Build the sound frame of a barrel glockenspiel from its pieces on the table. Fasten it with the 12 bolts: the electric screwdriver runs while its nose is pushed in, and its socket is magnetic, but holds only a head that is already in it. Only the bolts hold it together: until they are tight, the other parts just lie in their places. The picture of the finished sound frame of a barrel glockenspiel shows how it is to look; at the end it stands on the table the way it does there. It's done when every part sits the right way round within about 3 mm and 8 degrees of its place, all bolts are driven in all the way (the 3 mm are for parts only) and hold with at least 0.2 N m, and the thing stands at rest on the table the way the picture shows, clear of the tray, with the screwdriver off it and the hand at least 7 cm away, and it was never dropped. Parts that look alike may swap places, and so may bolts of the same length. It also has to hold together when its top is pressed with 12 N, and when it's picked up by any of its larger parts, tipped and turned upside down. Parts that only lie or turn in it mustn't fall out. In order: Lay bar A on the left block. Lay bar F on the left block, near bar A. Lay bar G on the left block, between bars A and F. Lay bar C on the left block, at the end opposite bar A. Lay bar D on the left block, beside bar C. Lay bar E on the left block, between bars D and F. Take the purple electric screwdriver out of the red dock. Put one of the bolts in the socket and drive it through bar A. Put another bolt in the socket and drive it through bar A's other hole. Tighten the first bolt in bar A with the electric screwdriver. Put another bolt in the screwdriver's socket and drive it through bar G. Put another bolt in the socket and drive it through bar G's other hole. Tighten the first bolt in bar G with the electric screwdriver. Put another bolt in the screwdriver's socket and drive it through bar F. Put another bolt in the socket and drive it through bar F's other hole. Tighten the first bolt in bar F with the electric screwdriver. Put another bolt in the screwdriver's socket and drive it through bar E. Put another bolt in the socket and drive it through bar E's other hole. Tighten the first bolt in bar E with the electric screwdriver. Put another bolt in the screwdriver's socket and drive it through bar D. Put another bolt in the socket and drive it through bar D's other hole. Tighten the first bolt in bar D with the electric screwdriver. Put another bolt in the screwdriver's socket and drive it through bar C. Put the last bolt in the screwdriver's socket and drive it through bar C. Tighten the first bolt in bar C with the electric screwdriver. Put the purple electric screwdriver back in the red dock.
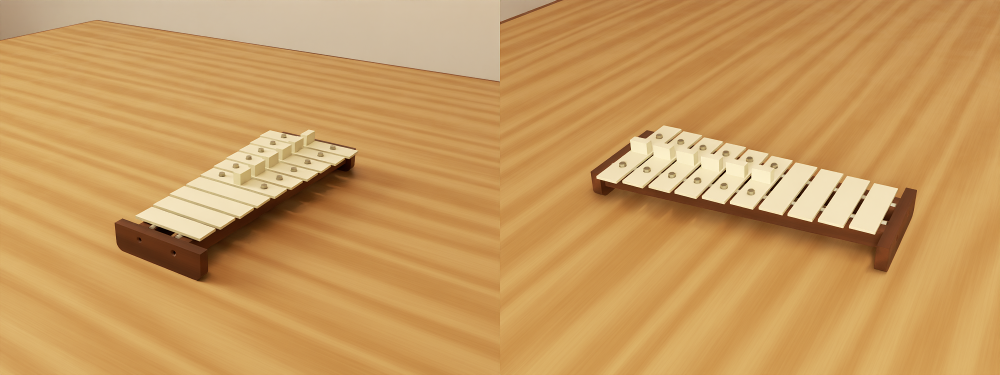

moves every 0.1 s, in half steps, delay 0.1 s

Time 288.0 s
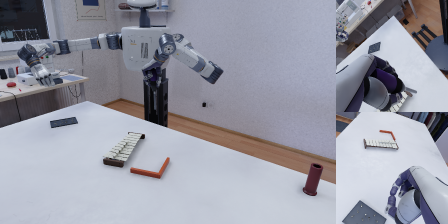C523 R341604577526595519561499421000t517536605i519556607m506543572r490540565l479539559e329559664 L483586546504600497580495440028t516478624i524434625m507436625r490457556l478459551e559575566

R460594506l500500501
R462596507t500500501r500500501e508528482
R465592511 Lt503468489
R472582509
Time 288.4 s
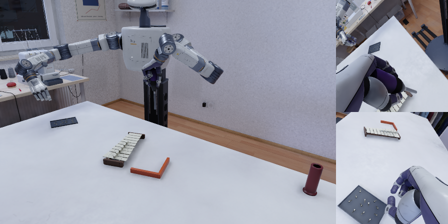C523 R333624579526595520561500421000t517536607i518558608m506544574r490540566l479539560e331566660 L483585547504600497580495440028t516478624i524434625m507436625r490457556l478459551e559575566

R479572508
R487558505
R492544503
R496530500
